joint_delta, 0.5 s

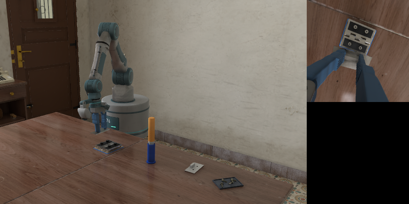R joints -23 33 111 12 33 103, 502 227 857, 1 12 -99, 100 0 1, 34. Torso joints 142. Base. Camera 1737 1486 1505, -78 -56 -27, -59 81 1

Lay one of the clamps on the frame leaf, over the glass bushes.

R466544472520476552491 B500500500
